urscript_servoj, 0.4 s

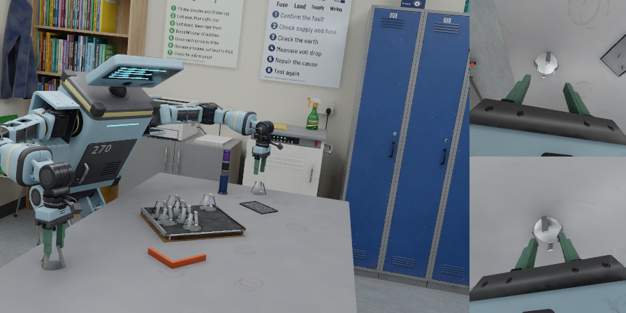R joints 101 73 -77 80 -94 84 -9, 500 -557 59, 1 0 -100, 27 -96 1, 43. L joints 135 81 -110 76 -86 85 2, 448 636 112, -1 0 -100, 13 -99 0, 66. Torso joints 364. Base. Camera 1652 -1440 649, -54 82 -20, 82 56 11
servoj([1.7665, 1.2737, -1.3424, 1.3950, -1.6488, 1.4663, -0.1651]) # right
rq_move(155) # right
servoj([2.3601, 1.4187, -1.9285, 1.3316, -1.5096, 1.4903, 0.0375]) # left
rq_move(103) # left
set_torso([0.364])
set_base([0.000, 0.000, 0.0000])

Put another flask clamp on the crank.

servoj([1.7830, 1.2788, -1.3313, 1.4031, -1.6473, 1.4944, -0.1632]) # right
rq_move(179) # right
set_base([0.000, 0.000, 0.0001])
